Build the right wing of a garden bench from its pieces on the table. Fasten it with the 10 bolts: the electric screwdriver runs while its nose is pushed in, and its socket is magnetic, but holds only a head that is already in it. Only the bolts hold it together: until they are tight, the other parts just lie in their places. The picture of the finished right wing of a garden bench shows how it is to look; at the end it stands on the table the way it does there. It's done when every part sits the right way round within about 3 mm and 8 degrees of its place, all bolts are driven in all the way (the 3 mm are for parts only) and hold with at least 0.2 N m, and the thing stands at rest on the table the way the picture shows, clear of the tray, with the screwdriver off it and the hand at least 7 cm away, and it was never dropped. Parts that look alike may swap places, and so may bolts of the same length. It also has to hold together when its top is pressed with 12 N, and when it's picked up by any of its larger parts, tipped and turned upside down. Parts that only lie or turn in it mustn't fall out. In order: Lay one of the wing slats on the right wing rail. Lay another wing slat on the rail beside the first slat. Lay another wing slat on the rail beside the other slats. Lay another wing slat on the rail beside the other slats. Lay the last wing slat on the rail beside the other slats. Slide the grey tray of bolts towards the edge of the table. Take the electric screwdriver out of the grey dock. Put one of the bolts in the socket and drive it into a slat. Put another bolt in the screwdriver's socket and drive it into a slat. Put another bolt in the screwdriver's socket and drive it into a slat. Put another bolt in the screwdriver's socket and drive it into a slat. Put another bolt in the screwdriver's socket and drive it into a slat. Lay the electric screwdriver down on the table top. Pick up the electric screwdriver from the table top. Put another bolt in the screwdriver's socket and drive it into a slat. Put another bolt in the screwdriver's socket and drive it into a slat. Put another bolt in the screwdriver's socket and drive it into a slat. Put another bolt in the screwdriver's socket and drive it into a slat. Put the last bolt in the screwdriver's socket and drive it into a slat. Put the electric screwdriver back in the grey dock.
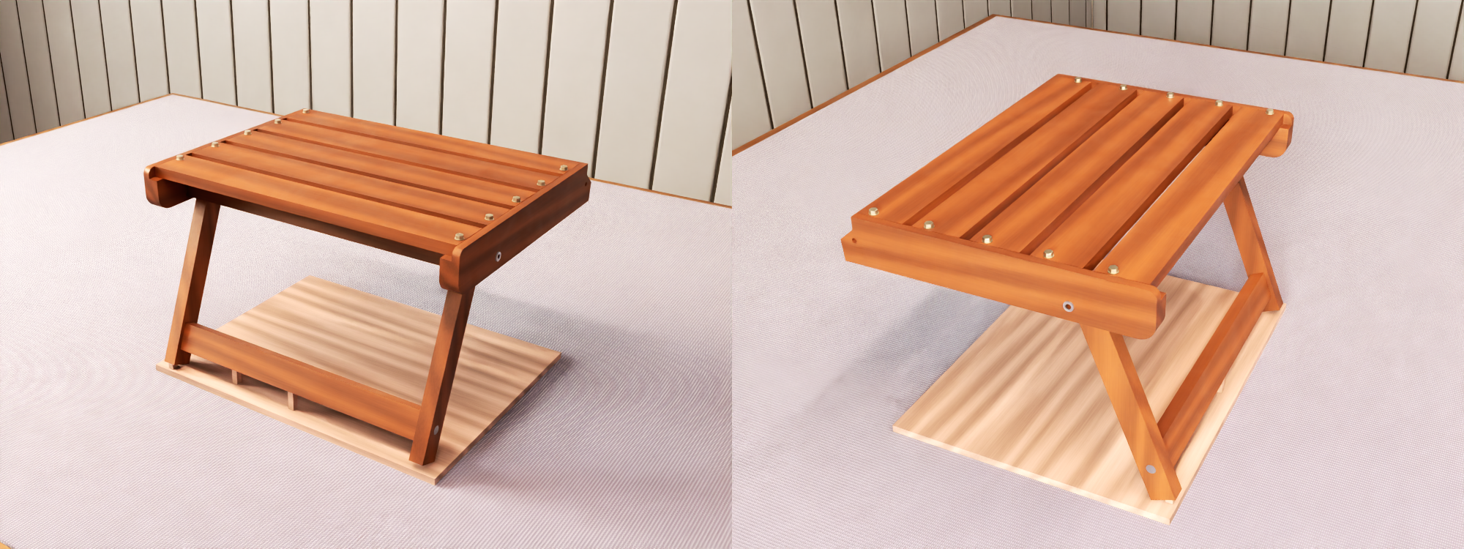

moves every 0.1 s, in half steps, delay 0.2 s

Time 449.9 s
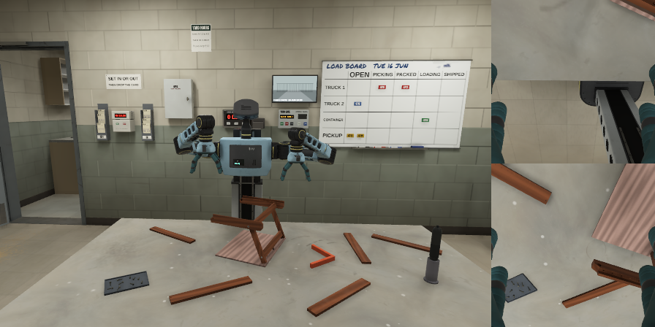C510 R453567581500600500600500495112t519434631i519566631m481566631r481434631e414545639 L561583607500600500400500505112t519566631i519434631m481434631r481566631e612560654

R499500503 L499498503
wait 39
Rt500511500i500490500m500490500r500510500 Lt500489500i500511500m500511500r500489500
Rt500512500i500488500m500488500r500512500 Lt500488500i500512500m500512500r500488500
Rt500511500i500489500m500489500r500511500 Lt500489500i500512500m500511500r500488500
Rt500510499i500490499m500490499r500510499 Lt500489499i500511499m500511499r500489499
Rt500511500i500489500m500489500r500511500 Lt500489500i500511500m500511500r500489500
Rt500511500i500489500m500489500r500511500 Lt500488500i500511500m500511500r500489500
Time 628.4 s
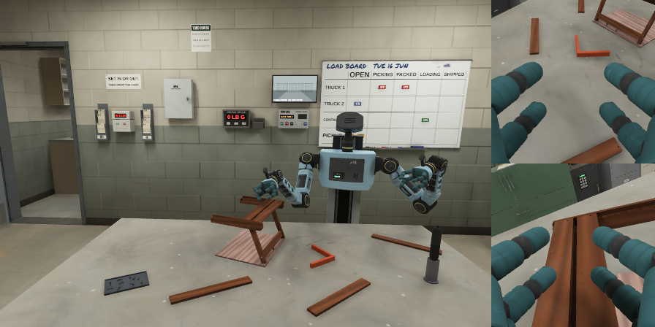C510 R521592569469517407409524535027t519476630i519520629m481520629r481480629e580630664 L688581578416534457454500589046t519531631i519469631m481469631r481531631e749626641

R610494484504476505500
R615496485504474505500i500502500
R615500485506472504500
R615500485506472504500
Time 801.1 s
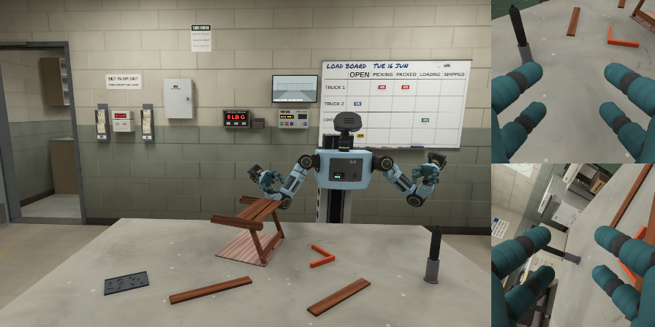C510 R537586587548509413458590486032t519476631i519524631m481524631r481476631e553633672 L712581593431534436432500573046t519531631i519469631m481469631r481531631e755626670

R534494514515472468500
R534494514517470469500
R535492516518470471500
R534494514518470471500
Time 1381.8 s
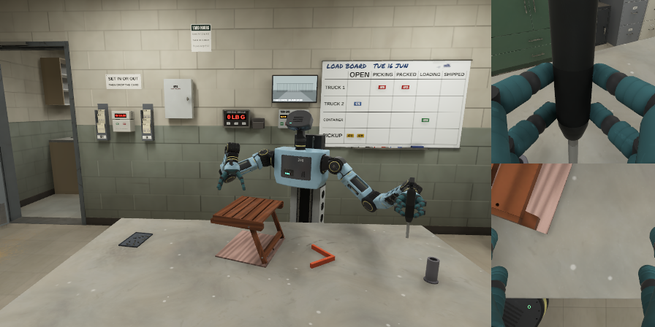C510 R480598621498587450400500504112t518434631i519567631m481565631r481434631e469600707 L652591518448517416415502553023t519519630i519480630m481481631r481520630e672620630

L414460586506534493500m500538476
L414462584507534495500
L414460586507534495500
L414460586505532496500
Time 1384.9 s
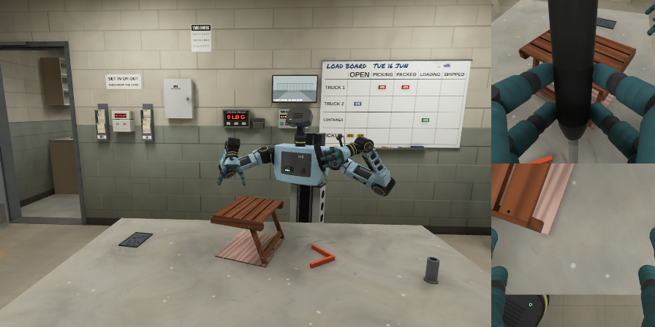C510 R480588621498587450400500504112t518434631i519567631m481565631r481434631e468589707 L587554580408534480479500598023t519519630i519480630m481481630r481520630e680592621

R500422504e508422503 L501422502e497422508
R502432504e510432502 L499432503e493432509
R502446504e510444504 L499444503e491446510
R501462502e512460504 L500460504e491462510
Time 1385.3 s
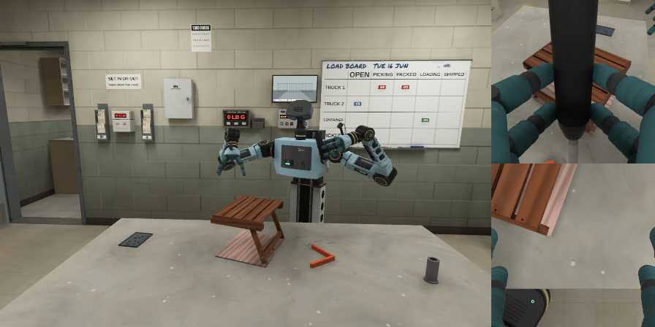C510 R480575621498587450400500504112t518434631i519567631m481565631r481434631e468576706 L587541580408534480479500598023t519520630i519481630m481481630r481520630e680578620

hold
hold
hold
hold
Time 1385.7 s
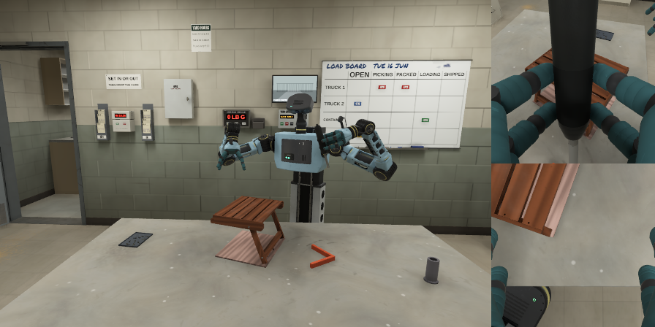C510 R480571621498587450400500504112t518434631i519567631m481565631r481434631e468572707 L587536580408534480479500598023t519520630i519481630m481481630r481520630e680574621

hold
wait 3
B501497501
B503492504
L497496503 B505486507
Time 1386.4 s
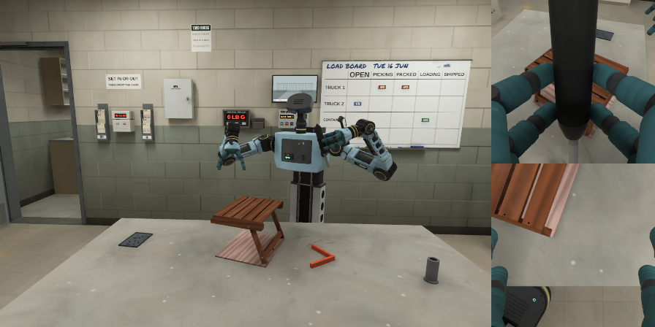C510 R480570621498587450400500504112t518434631i519567631m481565631r481434631e468572707 L587536580408534480479500598023t519520630i519481630m481481630r481520630e679574621

B507479509
B509473512
B511467515
B512462517
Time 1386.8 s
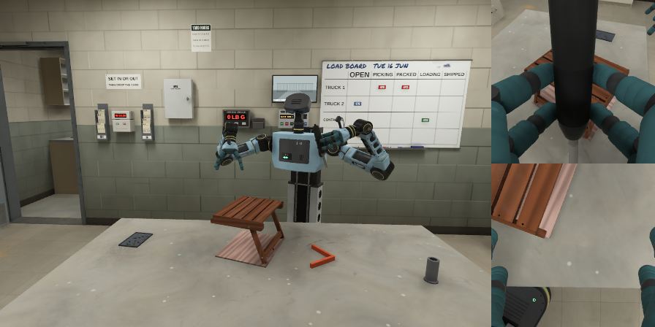C510 R475570620499587450400500502112t518434631i519567631m481565631r481434631e459572706 L583536581409534478477500597023t519520630i519481630m481481630r481520630e673573625

B514457519
B516452522
B518448524
B520444525
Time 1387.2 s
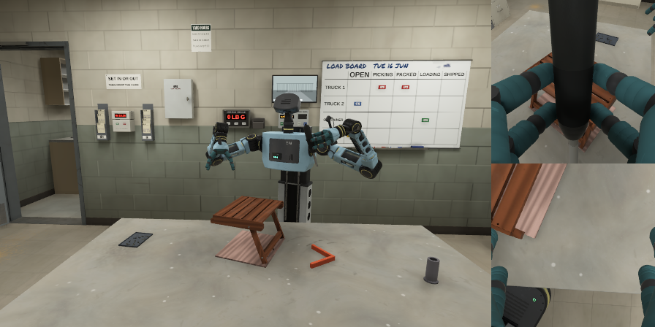C510 R464570619501587450400500497112t518434631i519567631m481565631r481434631e446572704 L574536585410534474472500596023t519520630i519481630m481481630r481520630e663573632

B521441527
B522438529
B523435530
B523433530
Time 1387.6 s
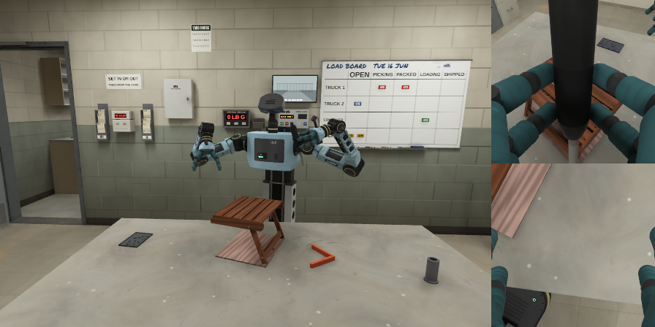C510 R444571614506587451401500488112t518434631i519567631m481565631r481434631e415572696 L556536590412534466464500593023t519520630i519481630m481481630r481520630e638574647

B523433530
B524432531
B524432532
B524432531
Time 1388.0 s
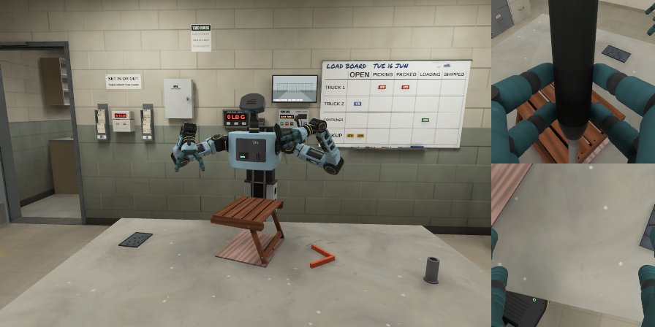C510 R423570608510587451402500479112t518434631i519567631m481565631r481434631e387572687 L537536594416534458455500589023t519520630i519481630m481481630r481520630e613574658

B524433530
B523435530
B522437529
B521440527
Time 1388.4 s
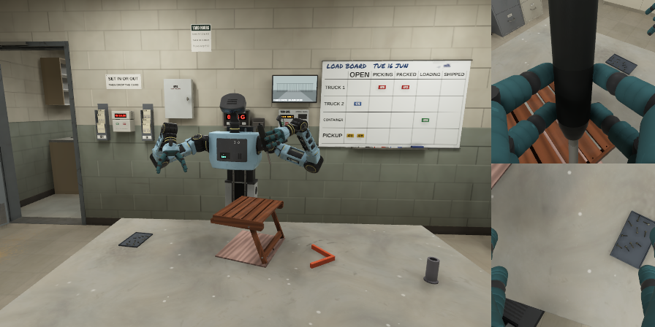C510 R402570599515587453405500470112t518434631i519567631m481565631r481434631e359572674 L517536596420534450447500585023t519520630i519481630m481481630r481520630e587574667

B520443526
B518447524
B517451522
B515455520
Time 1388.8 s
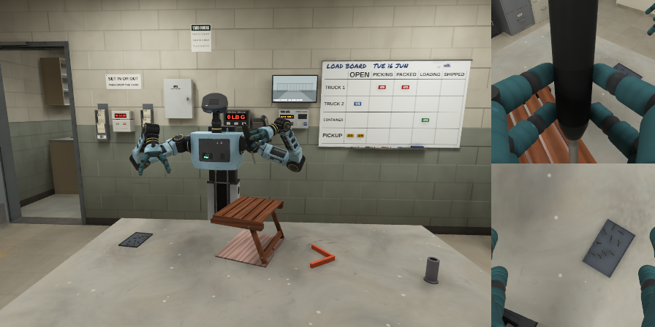C510 R385570590519587454407500462112t518434631i519567631m481565631r481434631e337572662 L500536597425534444440500580023t519520630i519481630m481481630r481520630e565574673

B513460518
B512466516
B510472513
B507478510
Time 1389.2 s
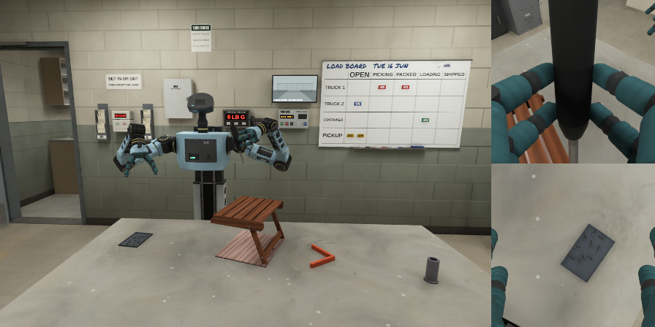C510 R373571583522587455410500457112t518434631i519567631m481565631r481434631e322572652 L487536596428534439436500576023t519520630i519481630m481481630r481520630e549574676

B505484508
B504490505
hold
hold
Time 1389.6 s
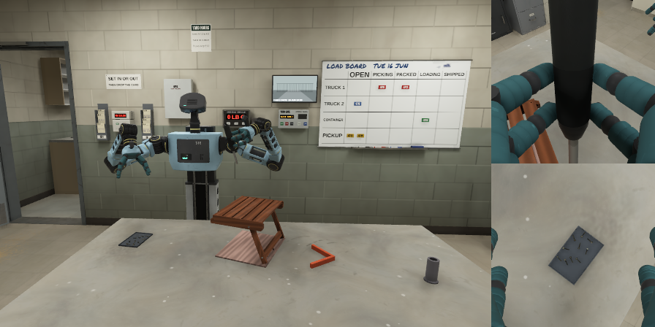C510 R368571579523587456411500454112t518434631i519567631m481565631r481434631e316572647 L481536596430534437433500575023t519520630i519481630m481481630r481520630e542574677

hold
hold
hold
hold
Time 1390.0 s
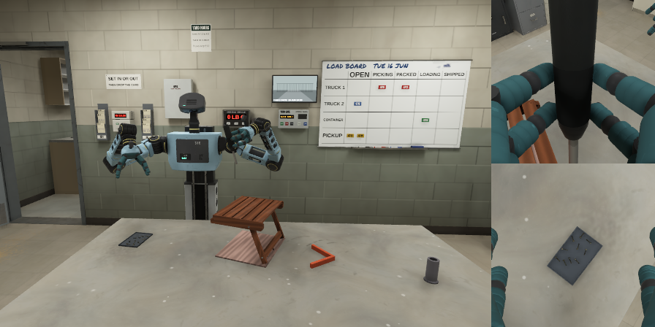C510 R368570579523587456411500454112t518434631i519567631m481565631r481434631e315572647 L481536595430534437433500574023t519520630i519481630m481481630r481520630e542574677

hold
hold
hold
hold
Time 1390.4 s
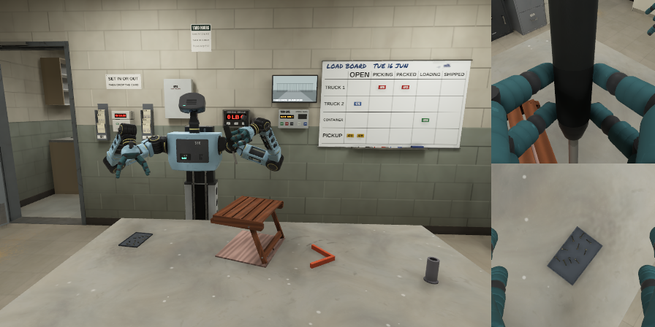C510 R368570579523587456411500454112t518434631i519567631m481565631r481434631e315572647 L481536595430534437433500574023t519520630i519481630m481481630r481520630e542574677

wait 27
R499502503
R499510503
R497526503
R496548502
R496568502
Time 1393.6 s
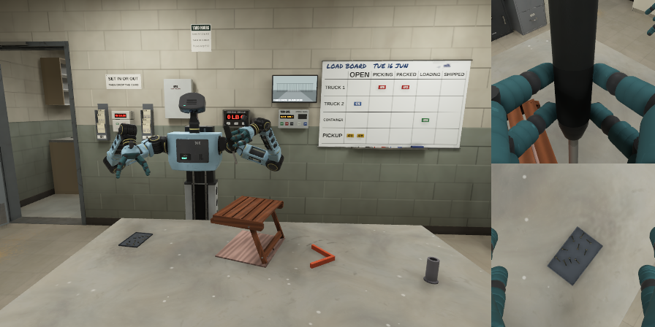C510 R368571579523587456411500454112t518434631i519567631m481565631r481434631e315573648 L481536595430534437433500574023t519520630i519481630m481481630r481520630e542574677

R496588502
R496602502
R494610502
R494614502
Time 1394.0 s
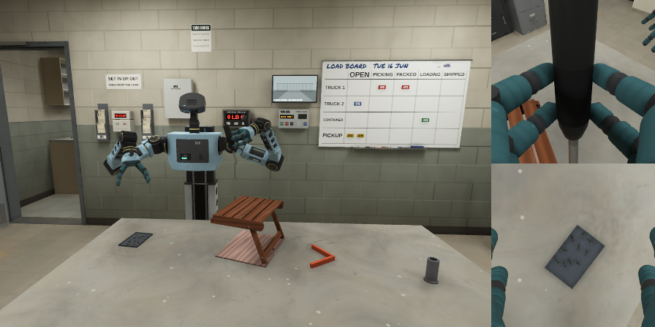C510 R368584578523587456411500454112t518434631i519567631m481565631r481434631e313579653 L481536595430534437433500575023t519520630i519481630m481481630r481520630e542574677

R496614502
R496614502
R494612502
R494606502
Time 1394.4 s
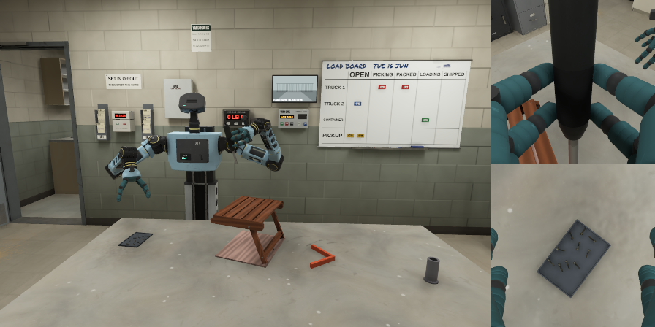C510 R367603578523587456411500454112t518434631i519567631m481565631r481434631e312585660 L481536596430534437433500575023t519520630i519481630m481481630r481520630e542574677

R494594502e499520524
R496574502
R496554502
R497532503
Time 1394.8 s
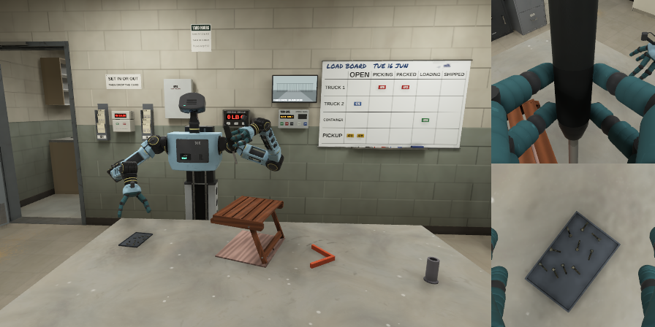C510 R366621578523587456411500454112t518434631i519567631m481565631r481434631e312590665 L481536596430534437433500575023t519520630i519481630m481481630r481520630e542574677

R499516503
hold
hold
hold
